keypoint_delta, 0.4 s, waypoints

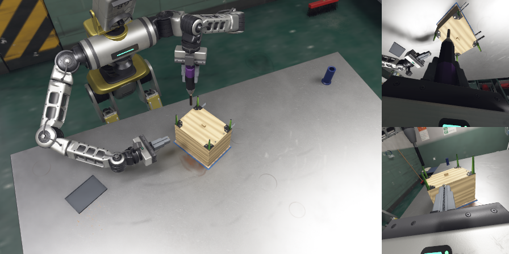R -108 1213 775, 85 9 52, 53 0 -85, 2. L -12 1013 920, -3 95 -30, 99 0 -12, 34. Base. Camera 2148, -1 82 57, 100 1 0

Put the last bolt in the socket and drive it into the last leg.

R500500500501501496497500504 L450479417491499500511499497 B500500500
